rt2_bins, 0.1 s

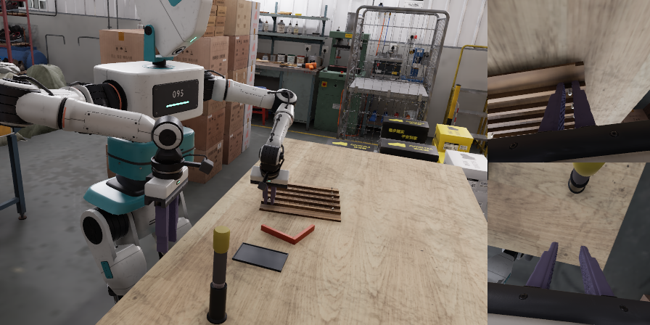R 420 -331 177, 0 0 -100, 34 -94 0, 38. L 346 290 32, -20 47 -86, -92 -39 0, 13. Base. Camera 982 -924 678, -50 80 -35, 83 55 7

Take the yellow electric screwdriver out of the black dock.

0 128 128 128 128 128 128 180 128 128 128 128 128 128 229 128 128 128
